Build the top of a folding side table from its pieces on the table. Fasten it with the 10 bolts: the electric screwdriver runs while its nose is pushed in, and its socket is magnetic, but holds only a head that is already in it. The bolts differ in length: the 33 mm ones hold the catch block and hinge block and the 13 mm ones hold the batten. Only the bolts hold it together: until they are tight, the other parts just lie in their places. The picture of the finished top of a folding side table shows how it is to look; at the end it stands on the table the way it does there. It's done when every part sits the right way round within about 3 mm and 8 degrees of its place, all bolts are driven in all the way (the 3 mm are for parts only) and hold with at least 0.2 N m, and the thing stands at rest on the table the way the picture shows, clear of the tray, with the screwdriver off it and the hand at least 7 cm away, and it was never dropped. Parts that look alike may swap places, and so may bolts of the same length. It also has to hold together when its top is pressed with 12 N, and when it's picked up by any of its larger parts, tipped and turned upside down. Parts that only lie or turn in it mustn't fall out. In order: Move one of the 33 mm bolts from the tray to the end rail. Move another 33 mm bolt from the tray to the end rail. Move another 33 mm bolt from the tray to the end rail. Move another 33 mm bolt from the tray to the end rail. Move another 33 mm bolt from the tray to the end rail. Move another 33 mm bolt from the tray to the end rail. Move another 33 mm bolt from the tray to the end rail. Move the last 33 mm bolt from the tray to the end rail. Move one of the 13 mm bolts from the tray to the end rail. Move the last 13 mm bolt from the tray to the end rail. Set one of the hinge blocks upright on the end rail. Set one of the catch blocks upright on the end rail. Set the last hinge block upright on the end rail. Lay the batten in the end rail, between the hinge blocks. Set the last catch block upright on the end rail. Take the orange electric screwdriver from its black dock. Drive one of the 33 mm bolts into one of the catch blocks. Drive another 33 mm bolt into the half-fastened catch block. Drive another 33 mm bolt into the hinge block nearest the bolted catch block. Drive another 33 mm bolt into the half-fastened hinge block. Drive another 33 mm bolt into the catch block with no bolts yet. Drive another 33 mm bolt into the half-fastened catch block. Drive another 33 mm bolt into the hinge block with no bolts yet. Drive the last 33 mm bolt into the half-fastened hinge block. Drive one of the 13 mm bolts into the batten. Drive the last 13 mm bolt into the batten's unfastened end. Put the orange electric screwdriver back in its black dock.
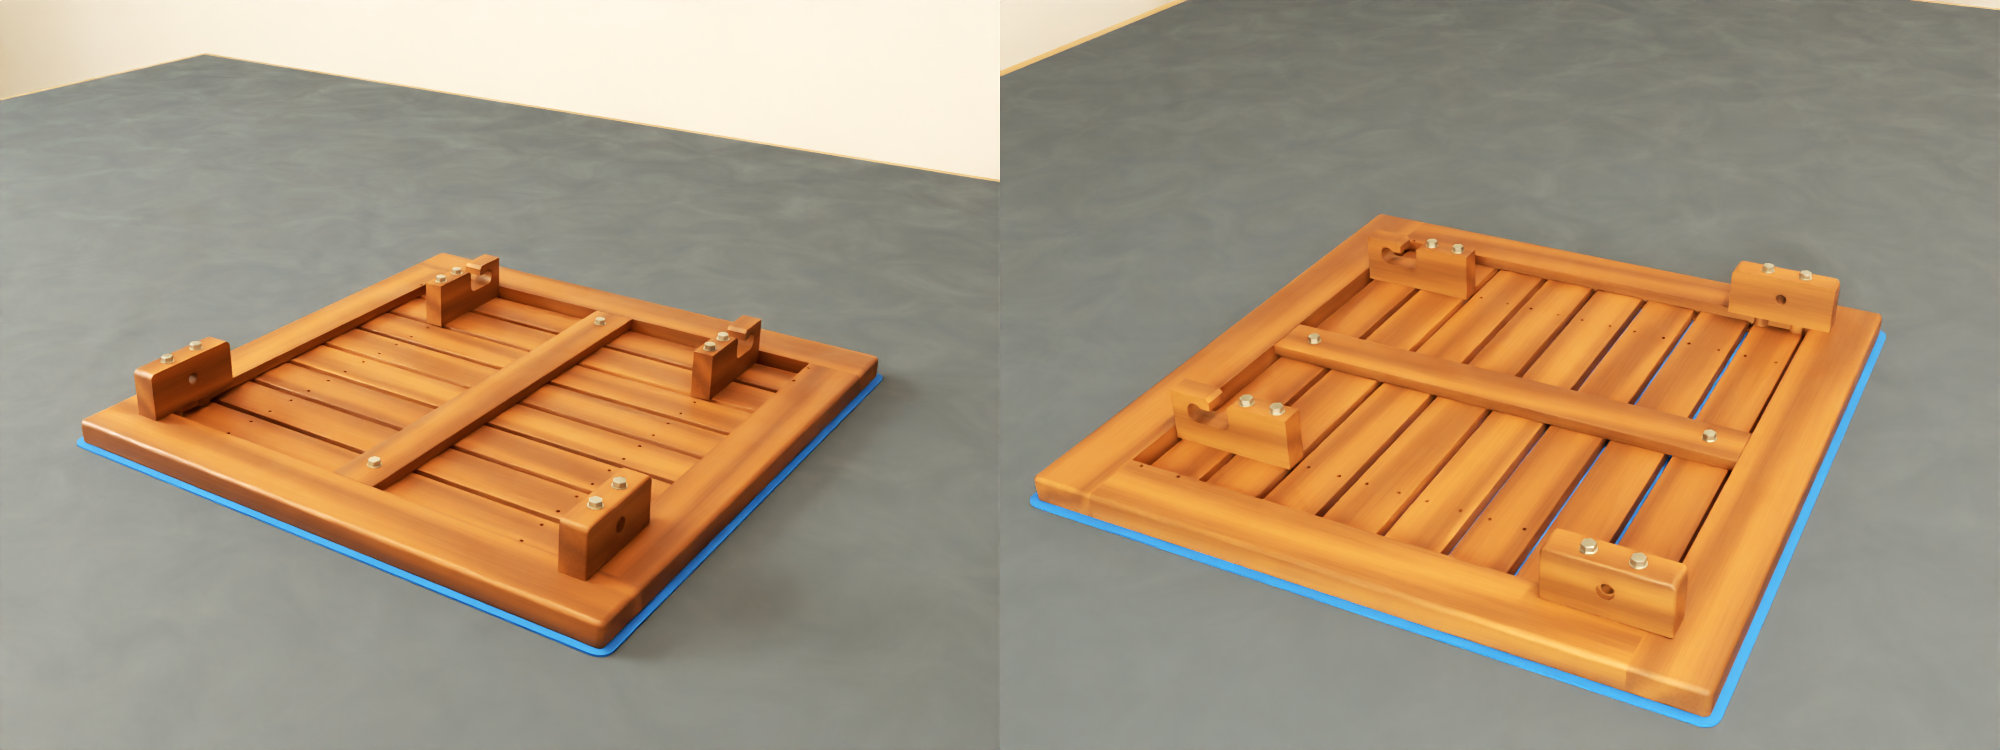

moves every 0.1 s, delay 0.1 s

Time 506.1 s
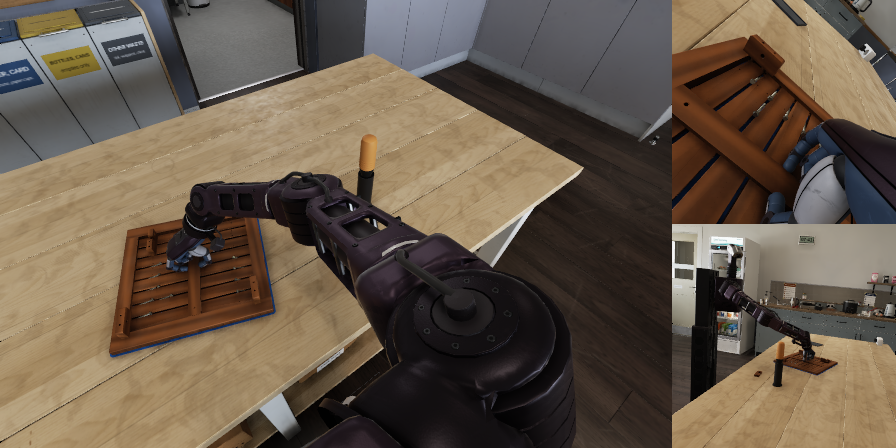C550 R419655347504600498404503472015t514520591i515557591m505538553r492536547l482535543e492584327 E449550

hold
R501499498i500501500m500499504r500499504l500499503
R502499499t500501500m500500505l500499504
R503499500m500500505r500499505l500499504
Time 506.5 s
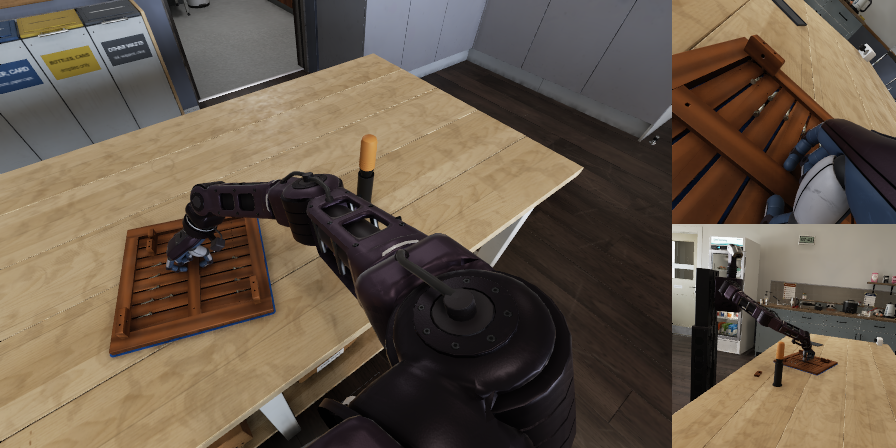C550 R419655347504600498404503472016t514519591i515558591m505537555r492535549l482534544e492584327 E449550

R503499500m500500505r500499504l500499504
R501499499m500499504r500499504
R499499498
R498499498
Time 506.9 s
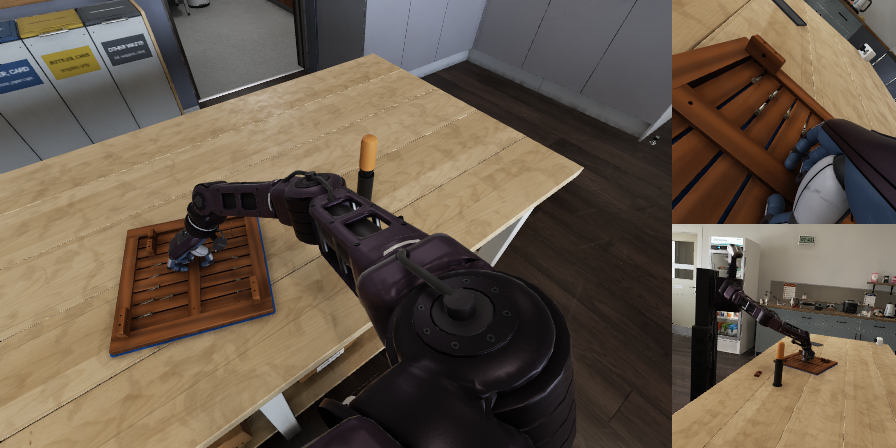C550 R420654347504600498404503472015t514520591i514559592m505537561r492534554l482533549e493584327 E449550

R497500498
R496499498
R497499498
R498499498m500500501r500500501l500500501
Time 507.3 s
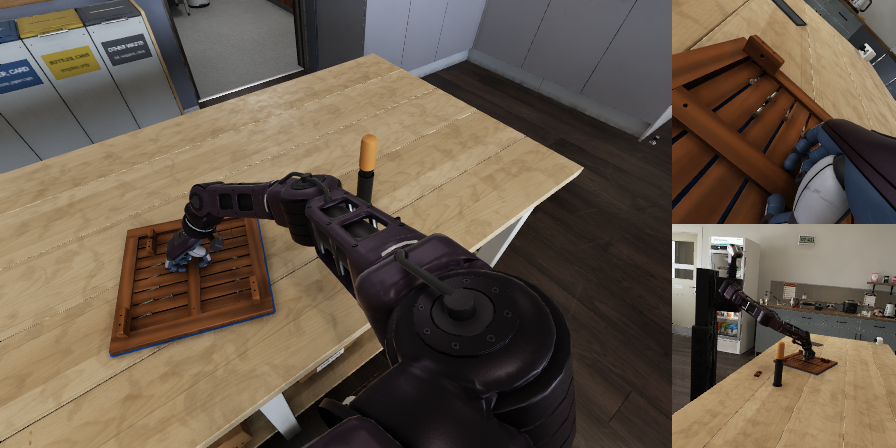C550 R419654347504600497404503472015t514520591i515559591m505537561r492534555l482533549e491584326 E449550

Rt499498500i499502500
R501499499t499496500i499504500
R503499500
R503497500
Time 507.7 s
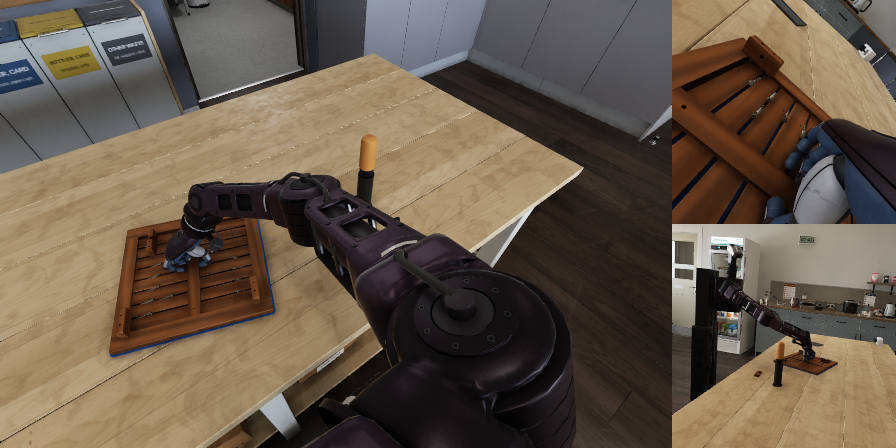C550 R419654347504600498404503472019t513517591i514562592m505537562r492534555l482533550e491584326 E449550

R502495499
R501493499
R500491499
R500493498
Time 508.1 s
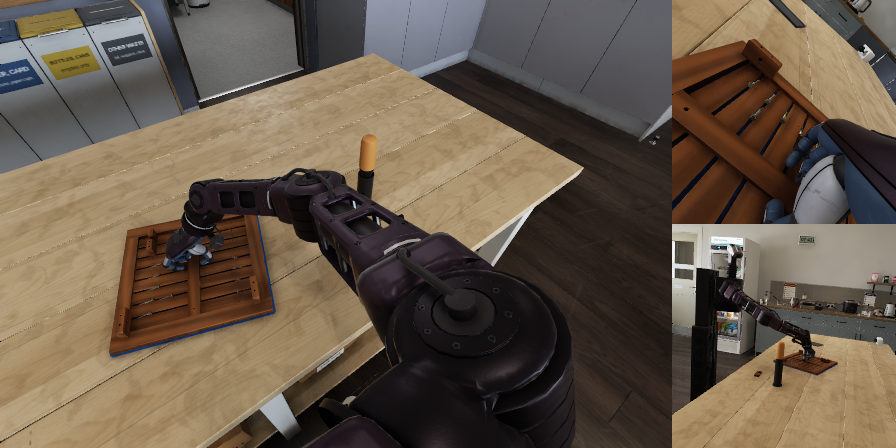C550 R419652347504600498404503472021t513516591i514563592m505537562r492534555l482533550e493583327 E449550

R500497498
hold
hold
hold
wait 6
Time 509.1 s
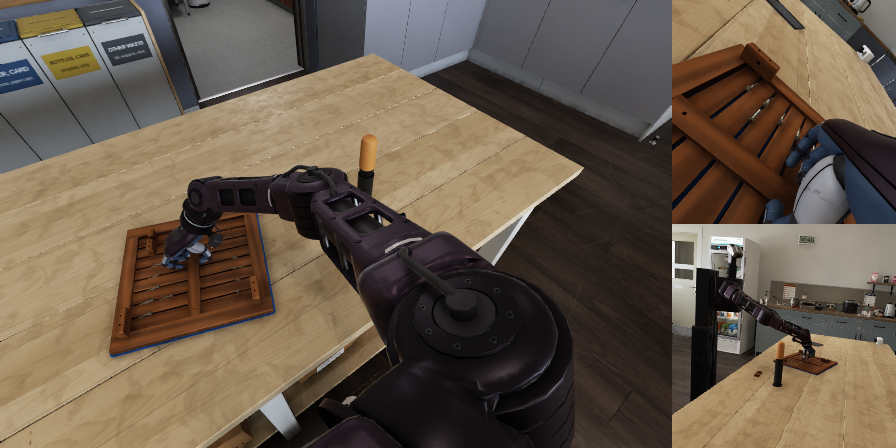C550 R419651347504600498404503472021t513516591i514563592m505537562r492534555l482533550e493583328 E449550

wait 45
R500494499e501494504
R500488499
R500483499
R500480499
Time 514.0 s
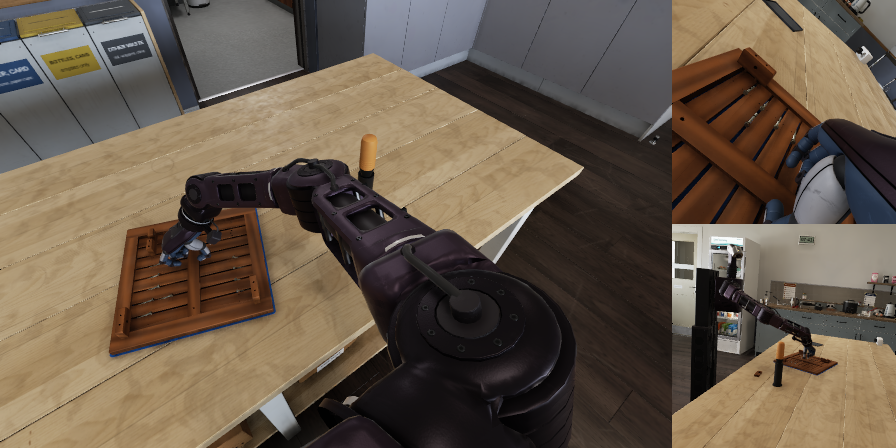C550 R419648347504600498404503472021t513516591i514563592m505537562r492534555l482533550e494580329 E449550

R500475499
R501469499
R500461499
R500454499
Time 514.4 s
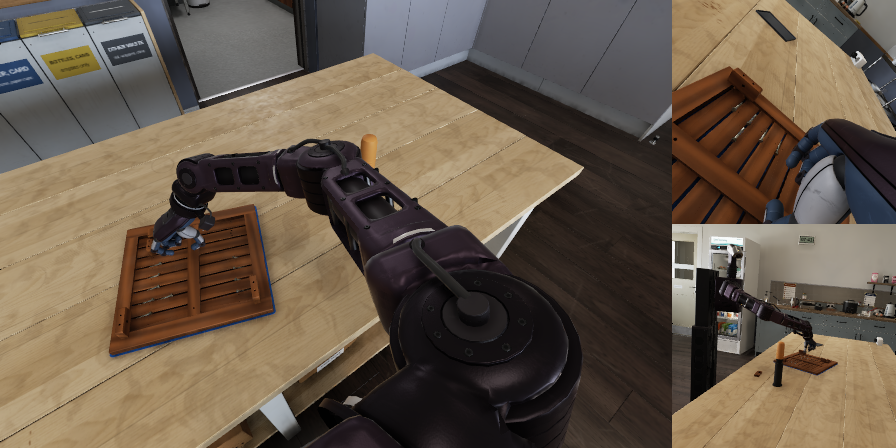C550 R419634347504600498404503472021t513516591i514563592m505537562r492534555l482533550e499572334 E449550

R500451499e507472509
R499449499
R500450499
R501450499
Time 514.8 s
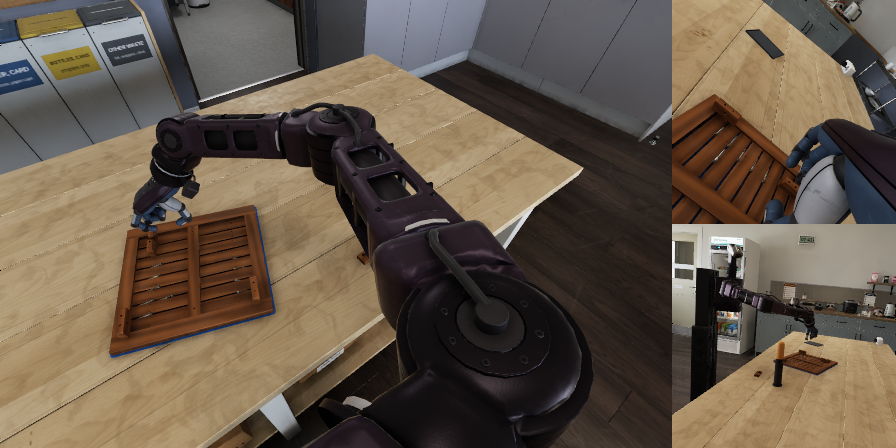C550 R419616347504600498404503472021t513516591i514563592m505537562r492534555l482533550e501564337 E449550

R501454499
R500458499
R500466499
R500475498
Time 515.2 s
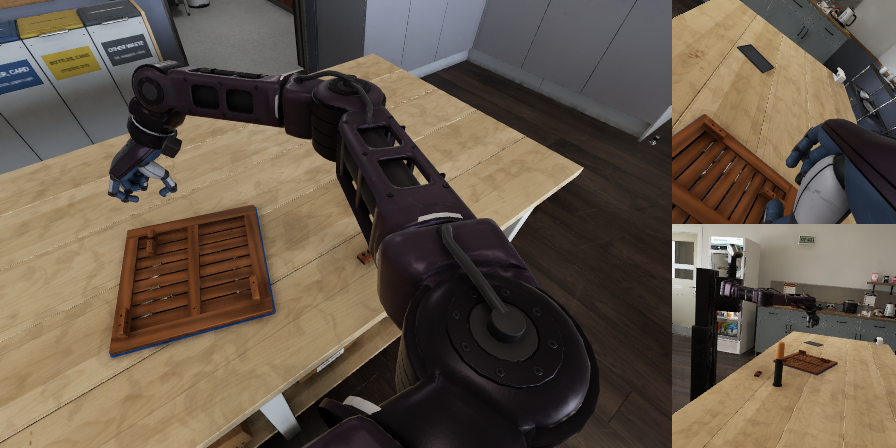C550 R419597347504600498404503473021t513516591i514563592m505537562r492534555l482533550e502556338 E449550

R500485498e500490500
hold
hold
hold
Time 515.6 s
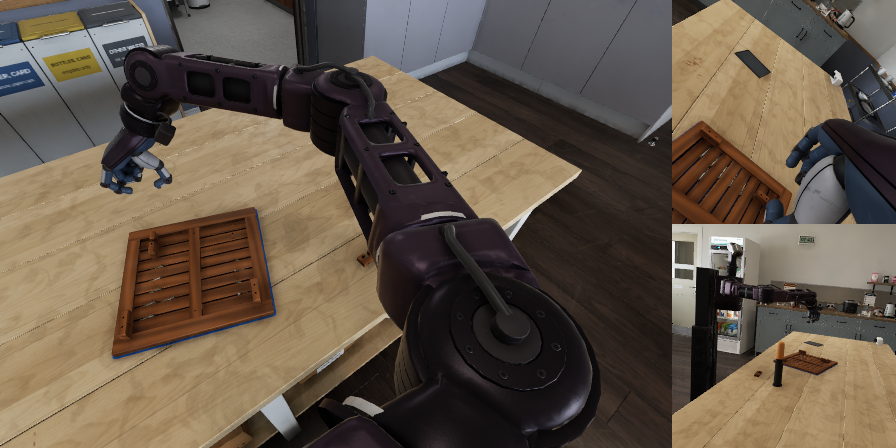C550 R419594347504600498404503472021t513516591i514563592m505537562r492534555l482533550e502553338 E449550

R500499499
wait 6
B500500499
B500496490
B499489473
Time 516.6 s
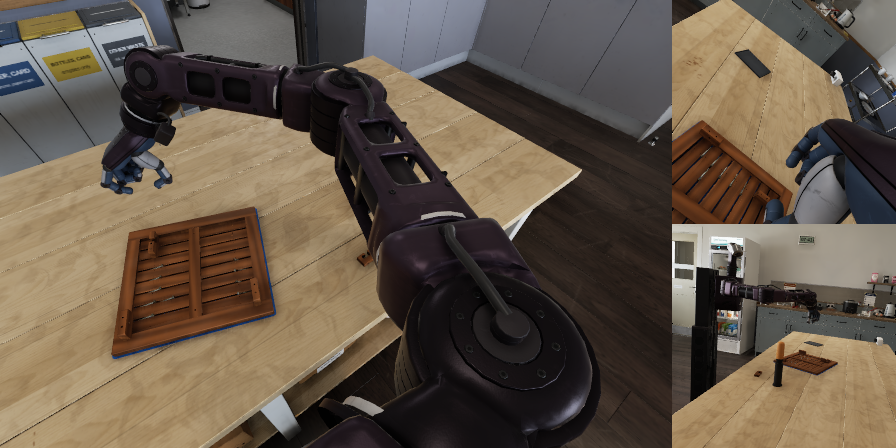C550 R419594347504600498404503472021t513516591i514563592m505537562r492534555l482533550e502553338 E449550

B497482456
B496478444
B496476439
B496477442
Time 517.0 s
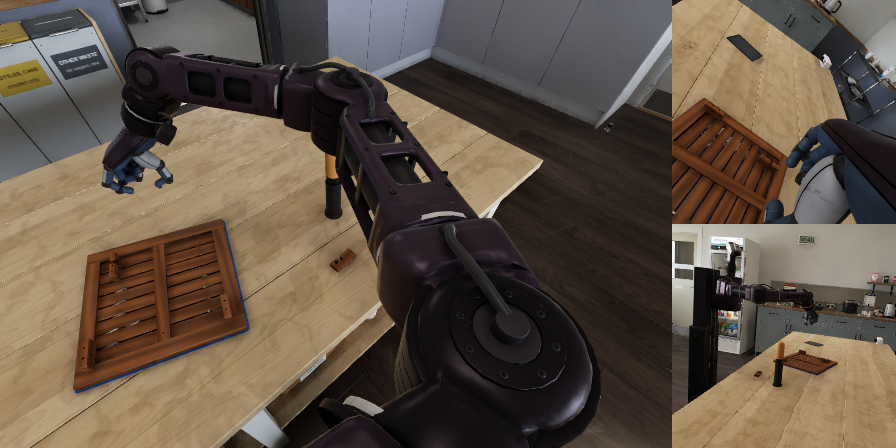C550 R419594347504600498404503472021t513516591i514563592m505537562r492534555l482533550e506553339 E449550

B497482454
B498488470
B499494485
B501495486
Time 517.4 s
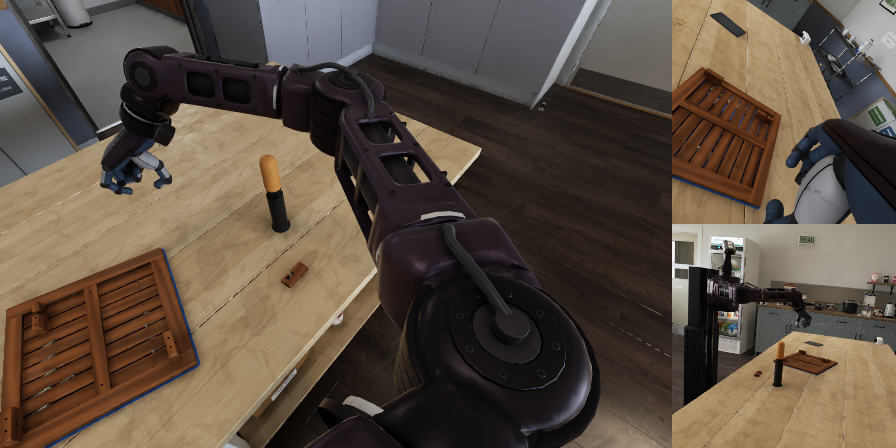C550 R418594347504600497404503472021t513516591i514563592m505537562r492534555l482533550e501553338 E449550

B502490472
B502483455
B502477444
B503475440
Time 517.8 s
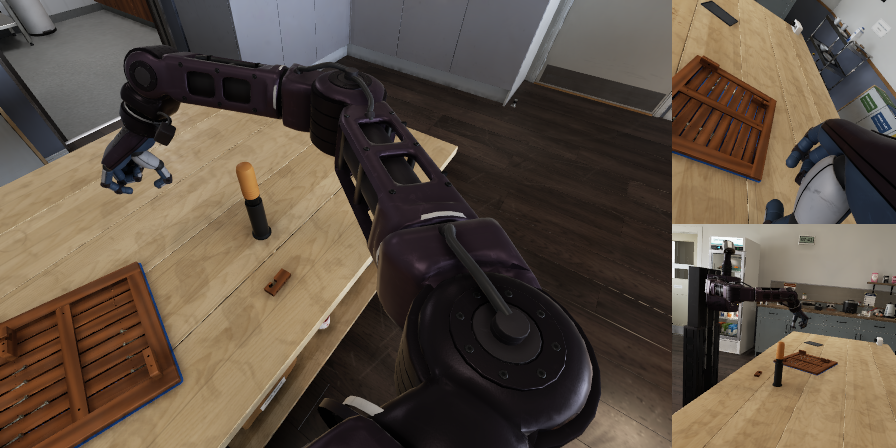C550 R419594347505600498404504472021t513516591i514563592m505537562r492534555l482533550e503554339 E449550

B503478444
B502483454
B501489471
B500495489
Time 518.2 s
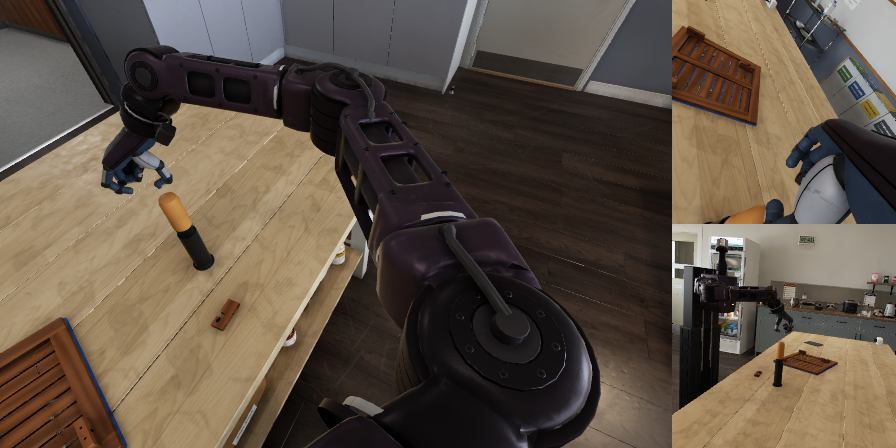C551 R419594347504600497404503472021t513516591i514563592m505537562r492534555l482533550e502553337 E449550

hold
hold
hold
hold
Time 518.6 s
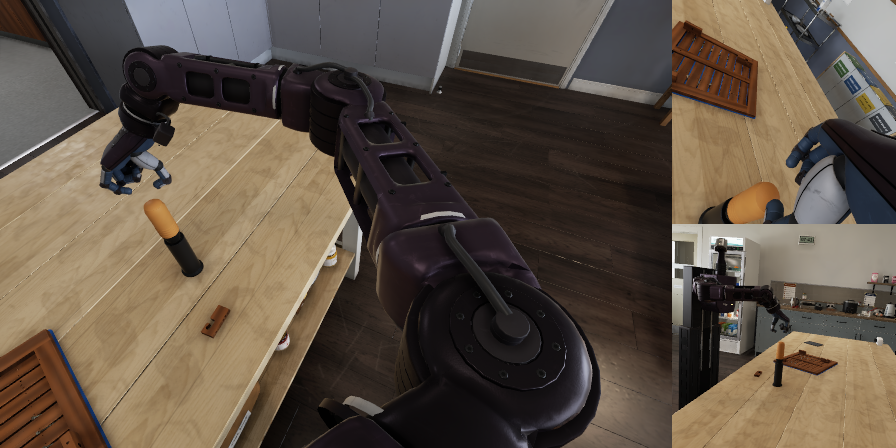C550 R419594347504600498404503472021t513516591i514563591m505537562r492534555l482533550e502553338 E449550

hold
hold
hold
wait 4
R501498497500499501500
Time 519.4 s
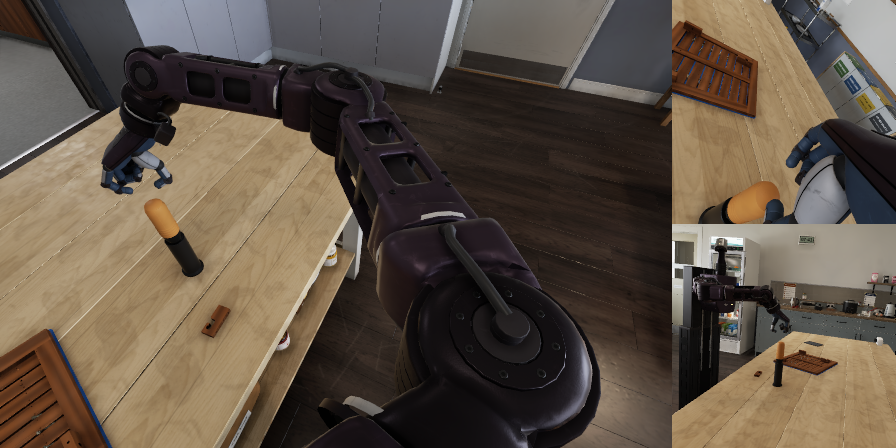C550 R419594347504600498404503472021t513516591i514563592m505537562r492534555l482533550e502553338 E449550

R503496495499497503500
R506499491498495505500
R509507486498492508500
R512515484497489511500
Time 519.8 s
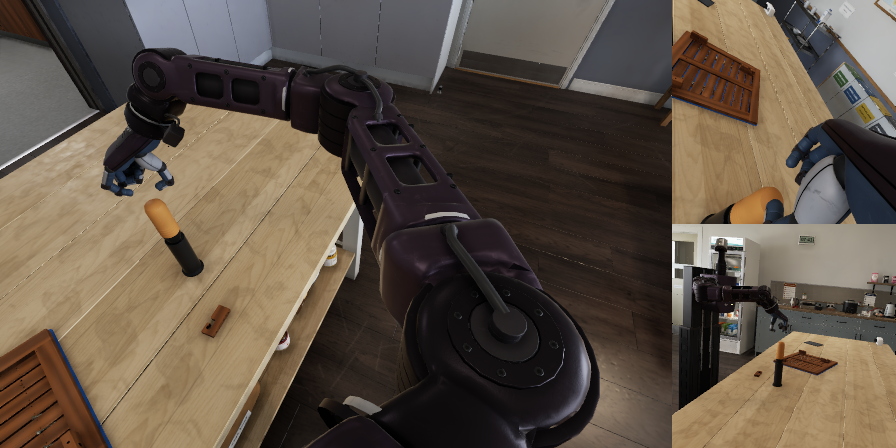C550 R420594345499600496406498467021t513516591i514563592m505537562r492534555l482533550e505554339 E449550

R514518483496488512500
R514520482496487512500t500499500i500501500
R514521481497487512500
R514523480498486511500t500497500i500503500
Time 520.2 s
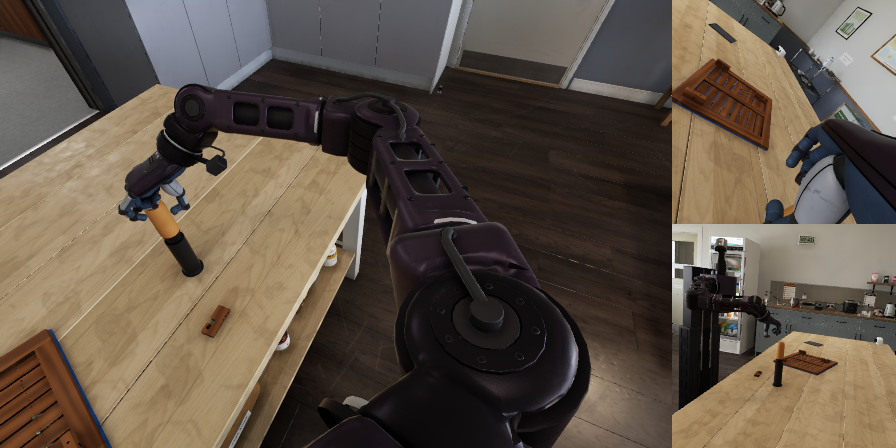C550 R425602337483598489415480451021t513516591i514563592m505537562r492534555l482533550e514563339 E449550

R515526478499485510500
R515528477502485508500t499493502i499509504
R515530477506484505500t500489509i499515513
R515529477508484503500t500484512i500521511e506508497
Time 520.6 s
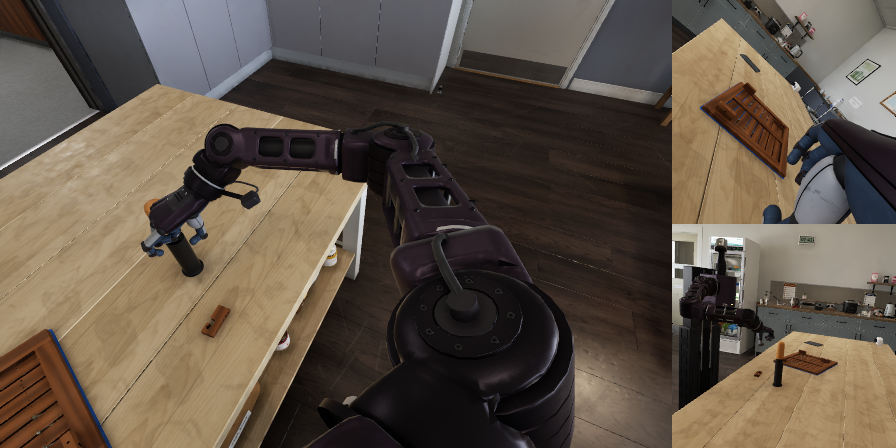C550 R431614328473595486431470434031t513510593i513571595m505537562r492534555l482533550e521572337 E449550

R513529478510486501500t502482509
R513528480512487499500
R512527480513487498500t499494500i500501500
R512527480513488498500t498498499
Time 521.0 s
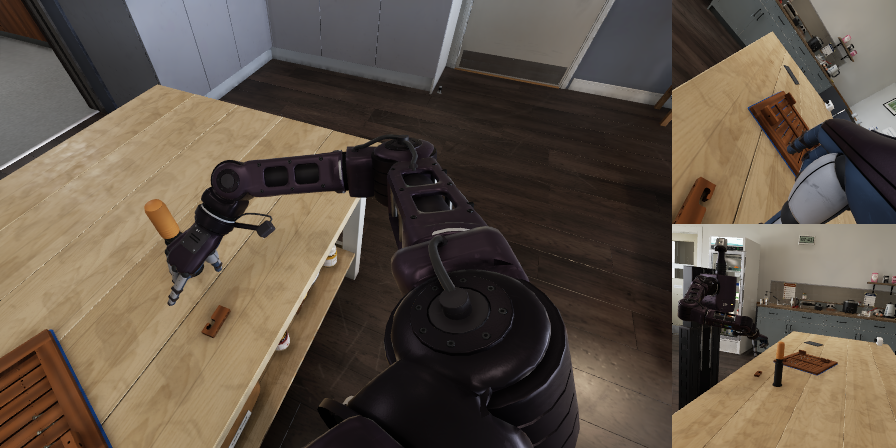C550 R437627320474596495448482417059t514491604i513589604m505537562r492534555l482533550e523576336 E449550

R511526481512489499500
R508525484510490499500
R504524489507493499500
R502523493505495499500
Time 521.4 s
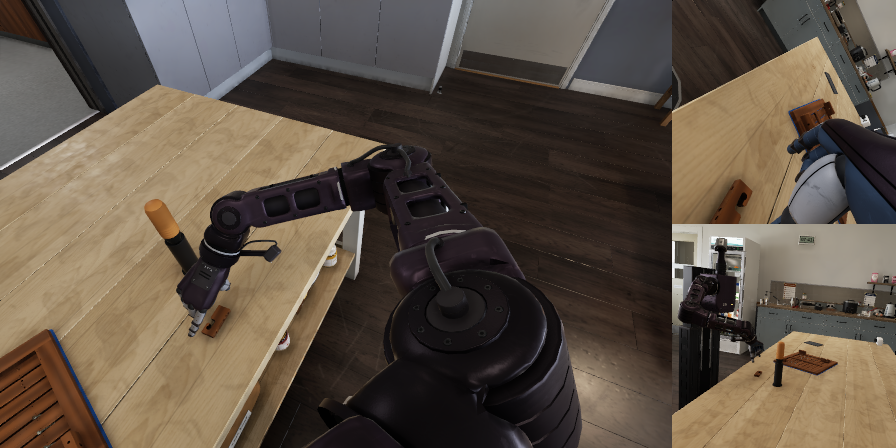C550 R441638313475597507461497408060t513490603i513589604m505537562r492534555l482533550e522578335 E449550

R499520497
R498515499
hold
hold
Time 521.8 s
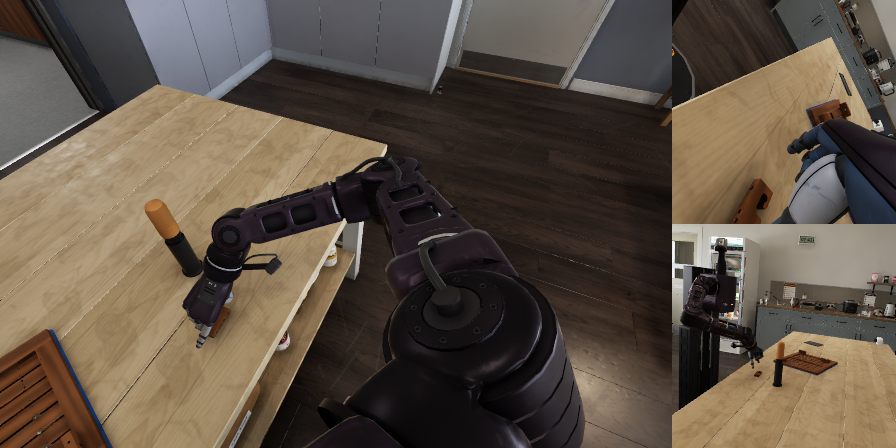C550 R441646312476597509464500407061t512490603i513589604m505537562r492534555l482533550e520582334 E449550

hold
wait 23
R500501500t500504501i500497501
R498506504t500508502i500496501e496499501
R496511508t500513503i500490503m500500498r500500498l500500498
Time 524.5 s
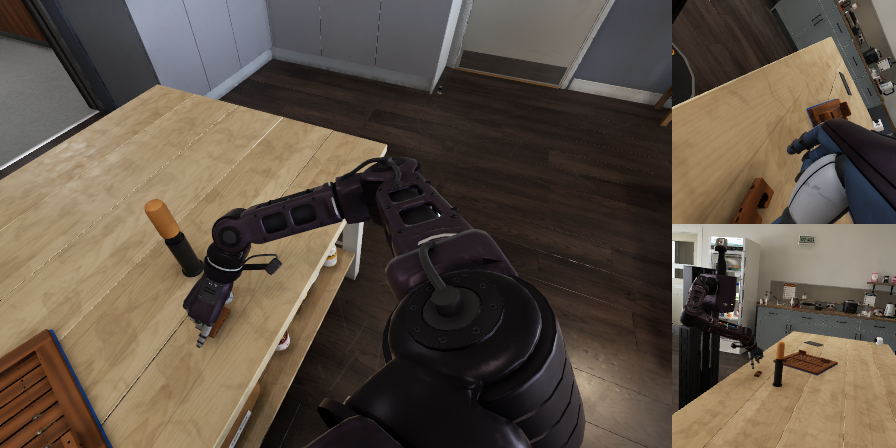C550 R441646313476597509464500407058t512492603i513587604m505537562r492534555l482533550e520582334 E449550

R495515509501500500500t500501501i500498501m500500501r500499500l501500500
R496516505m500500501l500500501
R497513502m500500501r500500501
R498510501
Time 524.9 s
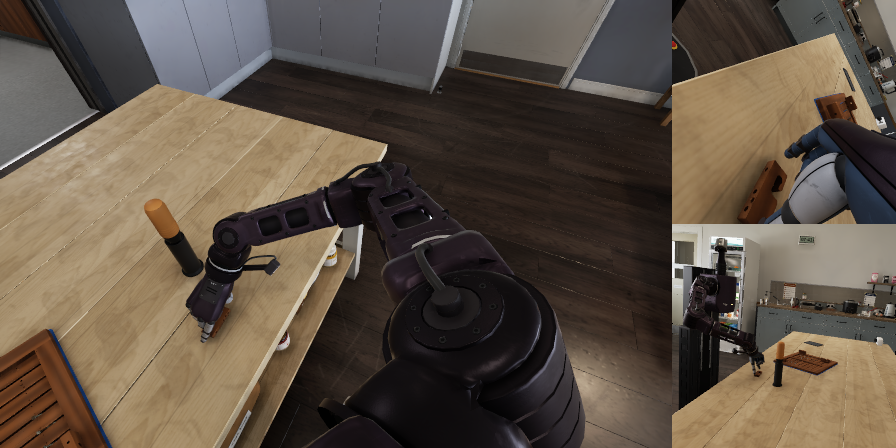C550 R439652316476597510464500407052t512495605i513583606m505537563r492533555l482533550e517584333 E449550

R498508499
R499506499
hold
hold
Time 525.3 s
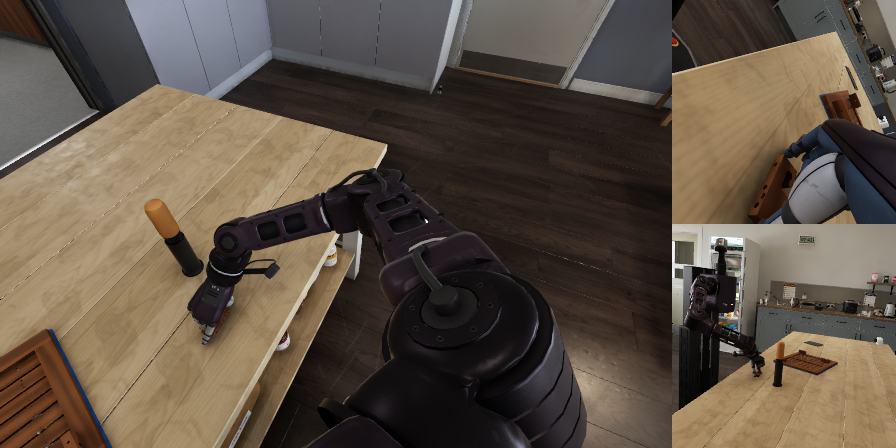C550 R439655316476597510464500407053t512494605i513583606m505537563r492534556l482533550e516586331 E449550

Rt500504500i500498500
Ri500497500
Rt500504500i500498500
Rt500503500i500501499
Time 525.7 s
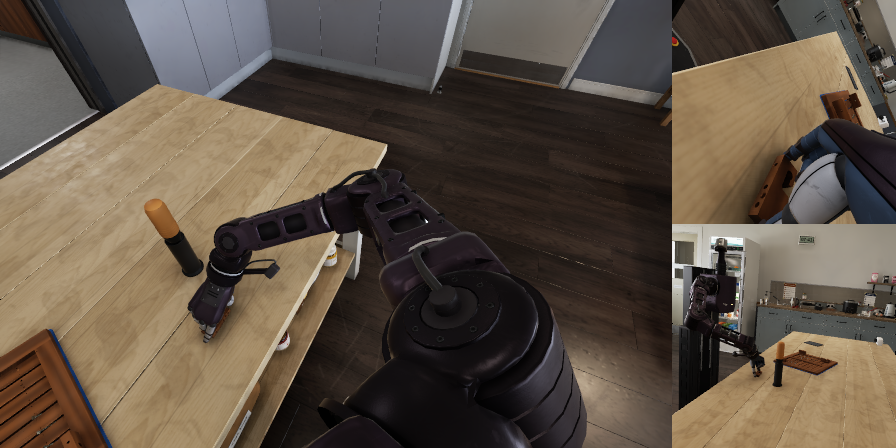C550 R439655316476596510464500407047t512498605i513578607m505537563r492534556l482533550e516586331 E449550

Ri500503499
Ri499504498
Rt500501500i500505499
Rt500506501i499500500m500500498r500500499l500500498
Rt500512501i500493501m500500497r500500497
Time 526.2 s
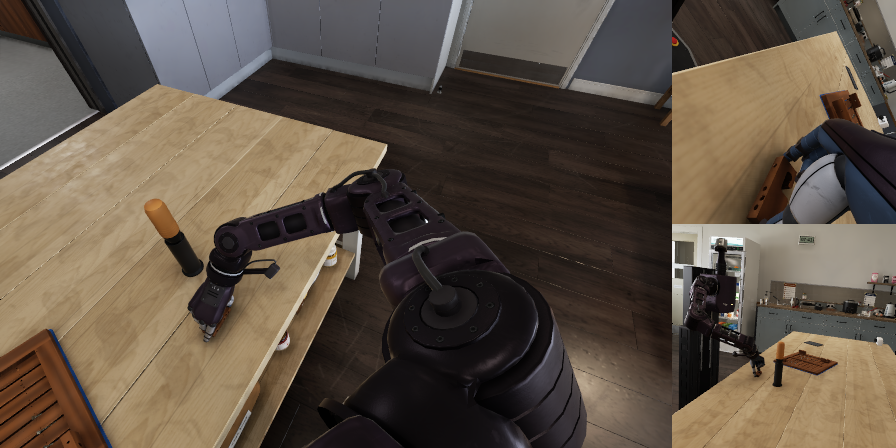C550 R439655316476596510464500407044t513501605i513579607m505537562r492534555l482533550e516586331 E449550

Rt501514500i501489501l501500498
Ri501490501m500500497r500500498l501501498
Rr500500498
Rt500511499i500490500m500500497r500500498l500500498
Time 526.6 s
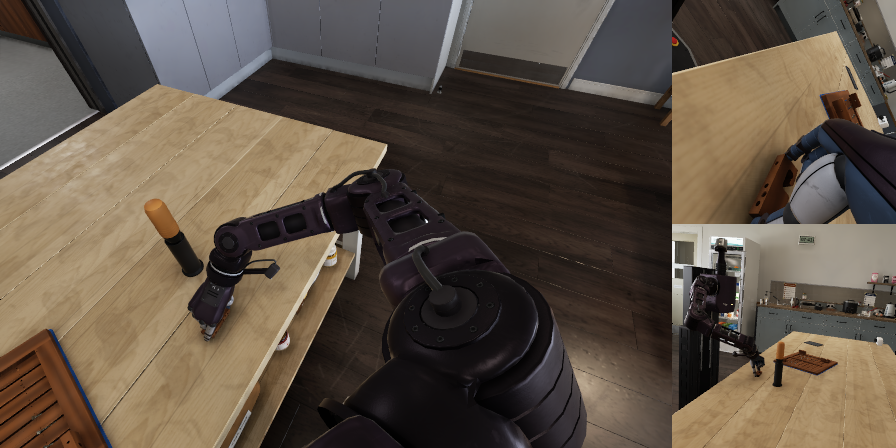C550 R439655316476596510464500407038t513506605i513576607m505537559r492534553l482534547e516586331 E449550

Ri500489500r500500498l500500498
Rm500500497r500500498
Rt501513499i501488500r500500498l500500498
Rm500500498r500500498
Rm500501498r500501498l500500498
Ri500487500
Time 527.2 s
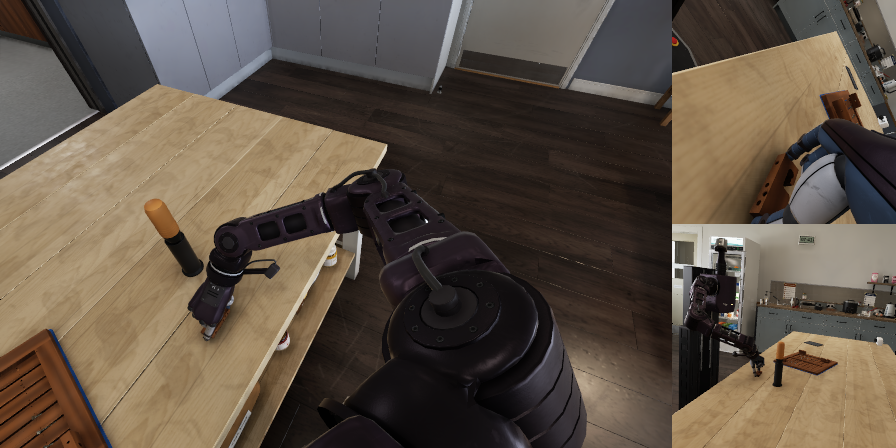C550 R439655316476596510464500407037t513507605i513576606m505537554r492534549l482534544e516586331 E449550

Rl500501499
Rr499501499
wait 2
Rr500501500
hold
R500497499
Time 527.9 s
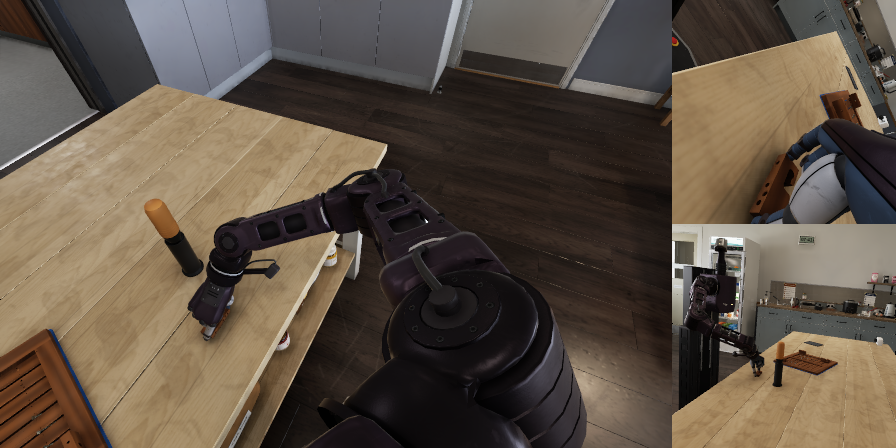C550 R439655316476596510464500407037t513507605i512576606m505538553r491536547l482535543e516586331 E449550

R500494499
R500493499t500513499
R500492499
R500488499
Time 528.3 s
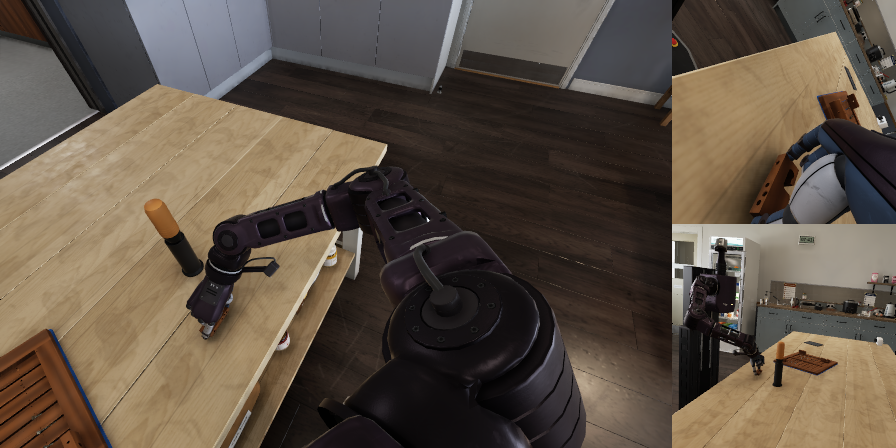C550 R439653316476596510464501407037t513507605i512576606m505538553r492536547l482535543e516585332 E449550

R500481499
R500473500
R501468502500502500500
R504468507500508499500
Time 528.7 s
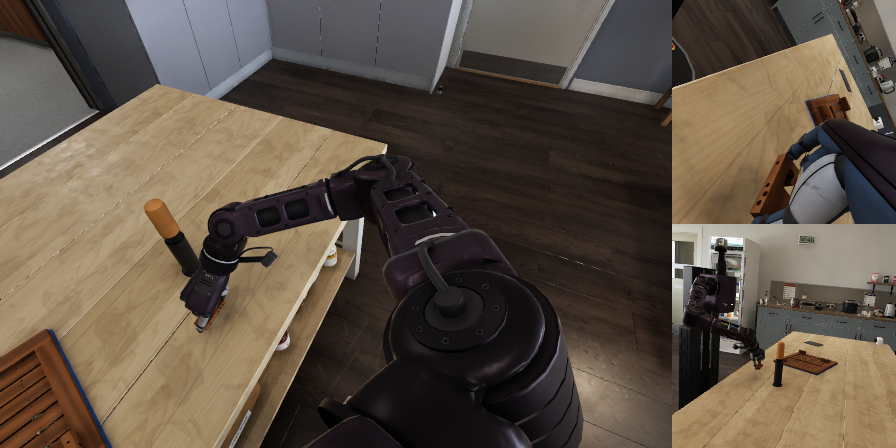C550 R439644317476596510464501407037t513507605i512576606m505538553r492536547l482535543e518582334 E449550

R506473514500514499500
R506484518499517500500
R507493519500519500500
R508497520500519500500e517490502
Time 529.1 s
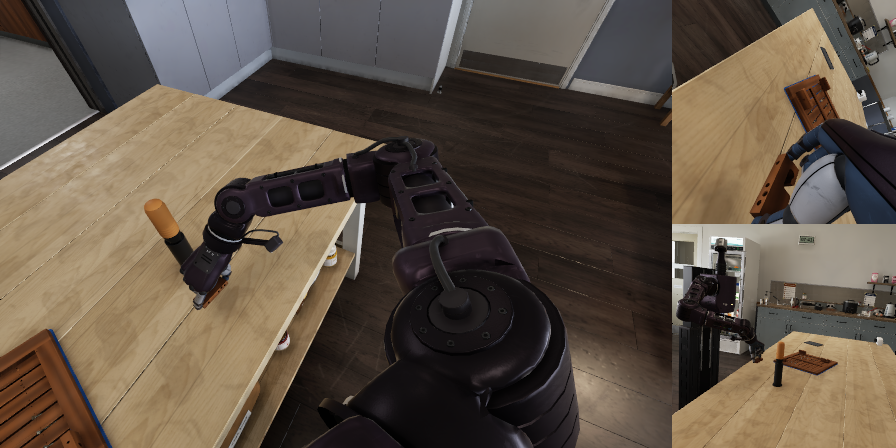C550 R441635323479597514445500416037t513507605i512576606m505538553r492536547l482535543e524576336 E449550

R508497519500519500500
R508497520500519500500
R508497520500519500500
R508496521501519500500
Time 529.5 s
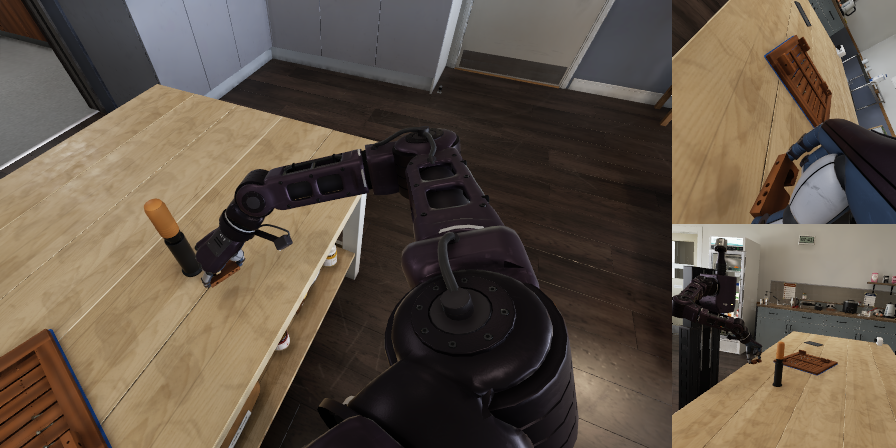C550 R445634333484597520424500435037t513507605i512576606m505538553r492536547l482535543e531572336 E449550

R507496520501519500500
R507496521500519500500
R508496520500519500500
R508496519500519500500
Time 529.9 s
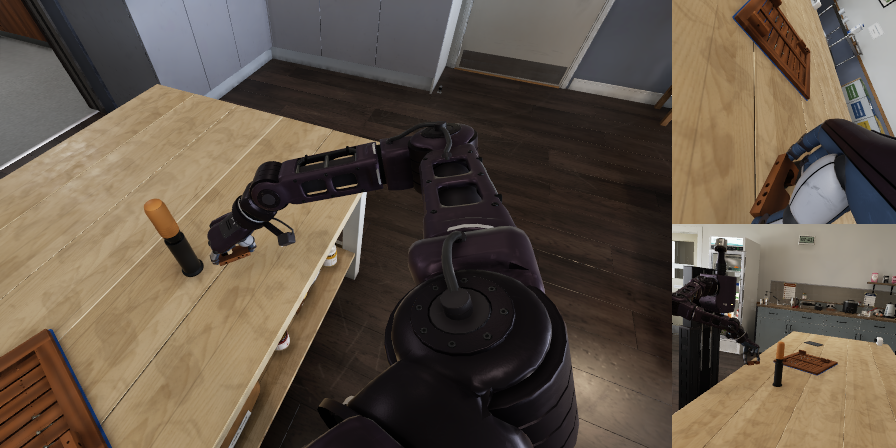C550 R449632342490597523409500459037t513507605i512576606m505538553r492536547l482535543e536570336 E449550

R507497519501519500500
R507497520501519500500
R508498519500519500500
R508499519500519500500
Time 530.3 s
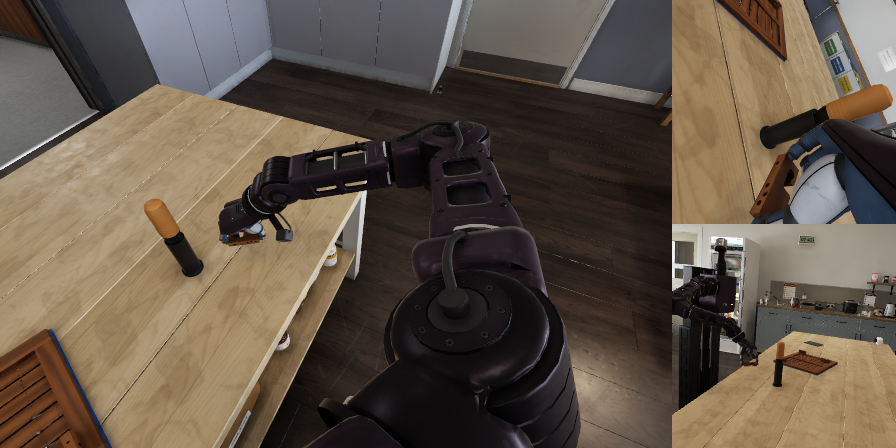C550 R452631351497597526401500486037t513507605i512576606m505538553r492536547l482535543e539569336 E449550

R507499520500519500500
R507500521500519500500
R507501521501519500500
R508502520501519499500
